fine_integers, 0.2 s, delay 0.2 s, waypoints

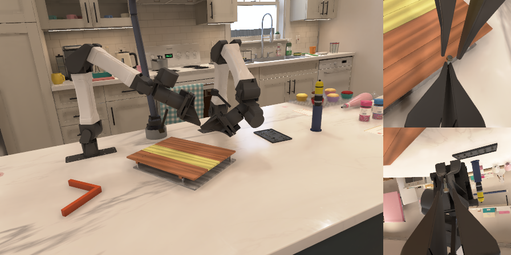R 272 93 116, 30 82 -49, -94 34 -1, 14. L 280 114 100, -28 -78 -56, -94 35 -1, 2. Camera 1169 -317 412, -88 38 -30, 41 91 -7
27167,9324,11632,-12479,17791,7186,1399,27977,11409,9966,12842,-18495,6881,189

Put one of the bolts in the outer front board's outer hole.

27144,9517,11402,-12471,17803,7168,1399,27990,11414,9971,12843,-18499,6886,0
